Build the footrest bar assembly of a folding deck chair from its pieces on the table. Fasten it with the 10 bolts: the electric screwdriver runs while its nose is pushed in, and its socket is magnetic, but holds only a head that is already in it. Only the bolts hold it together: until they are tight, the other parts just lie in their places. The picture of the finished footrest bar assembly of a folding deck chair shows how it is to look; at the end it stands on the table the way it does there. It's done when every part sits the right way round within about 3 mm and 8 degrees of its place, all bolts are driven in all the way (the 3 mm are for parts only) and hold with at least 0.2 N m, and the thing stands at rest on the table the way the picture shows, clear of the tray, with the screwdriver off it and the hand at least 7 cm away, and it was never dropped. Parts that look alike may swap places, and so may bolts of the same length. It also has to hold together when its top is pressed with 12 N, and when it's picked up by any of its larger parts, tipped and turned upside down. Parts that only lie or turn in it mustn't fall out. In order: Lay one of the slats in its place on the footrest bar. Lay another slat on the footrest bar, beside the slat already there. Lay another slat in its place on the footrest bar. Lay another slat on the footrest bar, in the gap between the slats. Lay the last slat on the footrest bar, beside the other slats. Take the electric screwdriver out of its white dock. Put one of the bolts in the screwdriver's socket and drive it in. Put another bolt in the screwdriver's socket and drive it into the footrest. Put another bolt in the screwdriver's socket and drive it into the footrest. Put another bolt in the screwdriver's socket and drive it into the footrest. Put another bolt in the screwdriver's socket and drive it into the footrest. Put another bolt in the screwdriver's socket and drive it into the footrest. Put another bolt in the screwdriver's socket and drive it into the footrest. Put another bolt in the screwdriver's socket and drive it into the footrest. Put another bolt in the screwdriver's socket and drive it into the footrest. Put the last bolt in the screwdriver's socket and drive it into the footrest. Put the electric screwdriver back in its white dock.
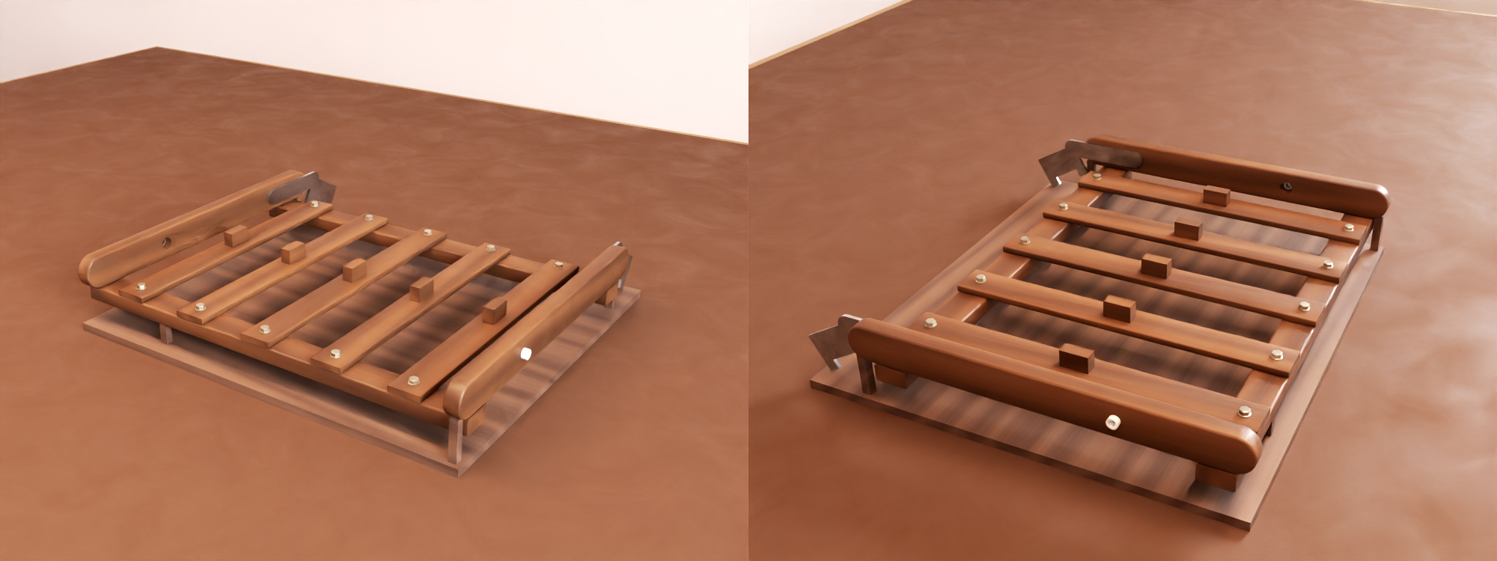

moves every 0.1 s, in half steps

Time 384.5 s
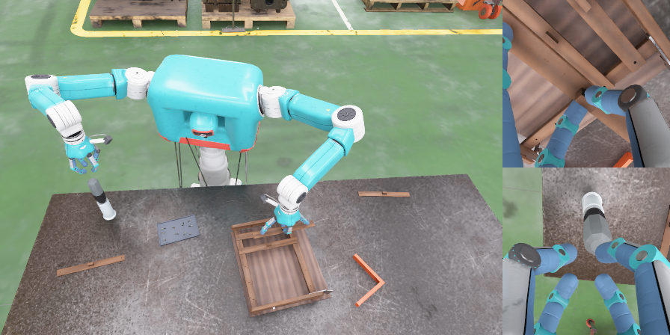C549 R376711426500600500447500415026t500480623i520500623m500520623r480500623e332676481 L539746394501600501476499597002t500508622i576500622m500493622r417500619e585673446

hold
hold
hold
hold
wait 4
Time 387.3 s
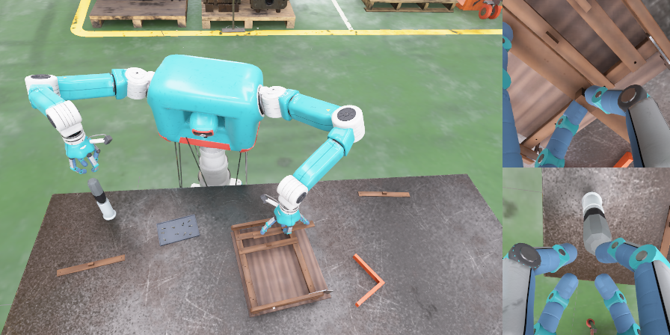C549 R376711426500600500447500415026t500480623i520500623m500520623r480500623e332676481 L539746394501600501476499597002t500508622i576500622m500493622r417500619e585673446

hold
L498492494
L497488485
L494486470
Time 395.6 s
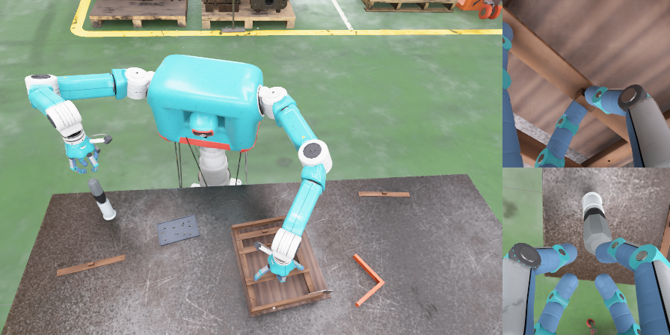C549 R376711426500600500447500415026t500480623i520500623m500520623r480500623e332676481 L534765362500600501476499597002t500508622i576500622m500493622r417500619e560692426

L501500502
L500500500497500500500
L500502500
L500502503
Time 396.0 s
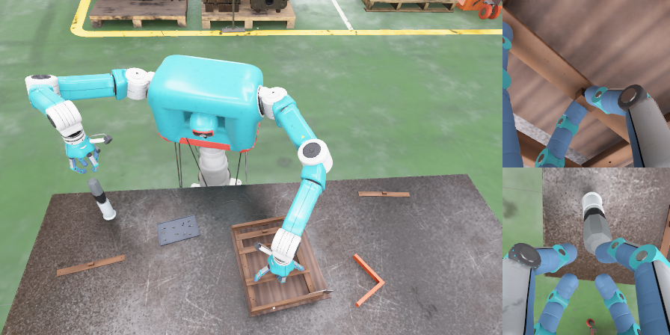C549 R376711427500600500447500415026t500480623i520500623m500520623r480500623e332677481 L535766361500600500476500597002t500508622i576500622m500493622r417500619e560691426

L500502503
L501502502
hold
L500498500
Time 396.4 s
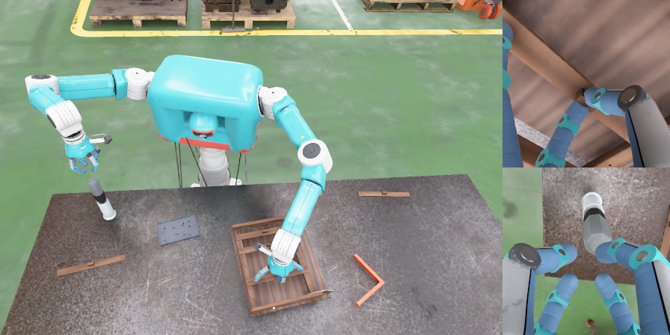C549 R376711426500600500447500415026t500480623i520500623m500520623r480500623e332677481 L535766361500600500476500597000t500507621i576500622m500495621r417500619e560692426

hold
hold
hold
hold
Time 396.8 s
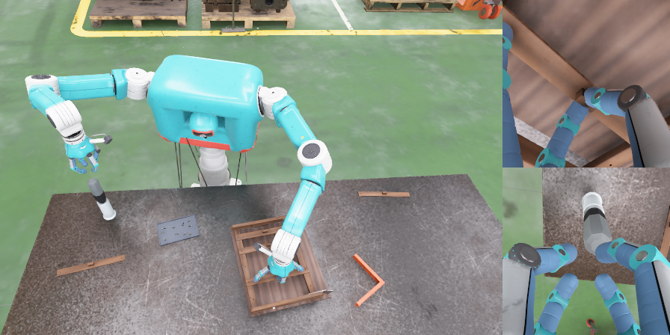C549 R376711426500600500447500415026t500480623i520500623m500520623r480500623e332677481 L534766361500600500476500597000t500507621i576500622m500495621r417500619e560692426

hold
hold
hold
hold
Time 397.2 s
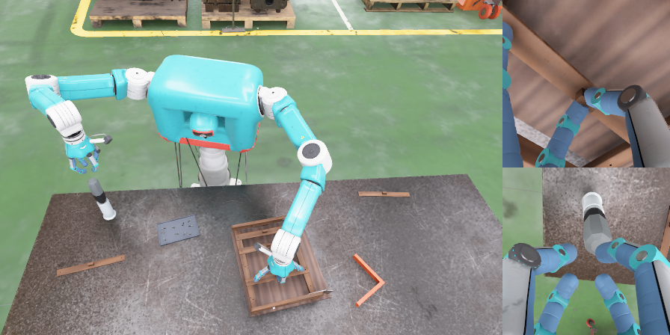C549 R376711426500600500447500415026t500480623i520500623m500520623r480500623e332677481 L534766361500600500476500597000t500507621i576500622m500495621r417500619e560692426

hold
hold
hold
hold
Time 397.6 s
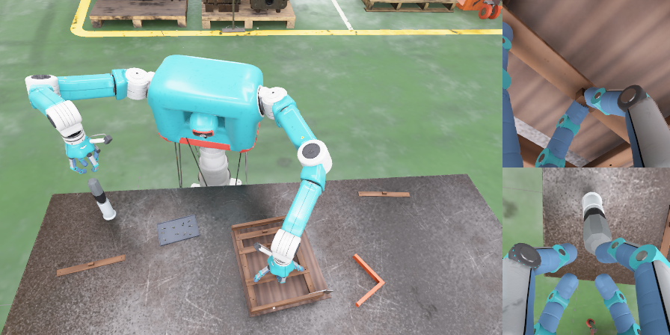C549 R376711426500600500447500415026t500480623i520500623m500520623r480500623e332677481 L534766361500600500476500597000t500507621i576500622m500495621r417500619e560692426

hold
hold
hold
hold
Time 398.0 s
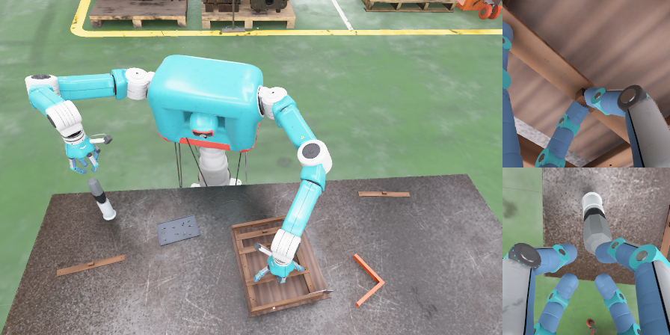C549 R376711426500600500447500415026t500480623i520500623m500520623r480500623e332677481 L534766361500600500476500597000t500507621i576500622m500495621r417500619e560692426

hold
hold
hold
hold
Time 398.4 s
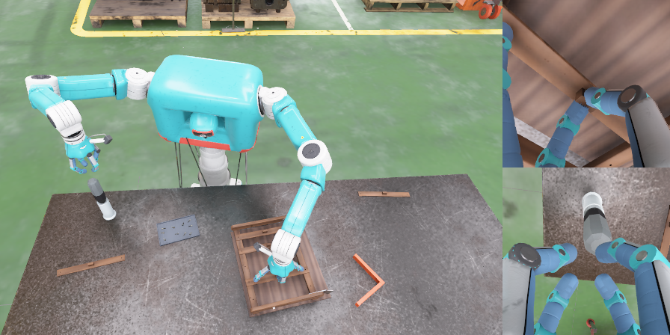C549 R376711426500600500447500415026t500480623i520500623m500520623r480500623e332677481 L534766361500600500476500597000t500507621i576500622m500495621r417500619e560692426

hold
hold
hold
hold
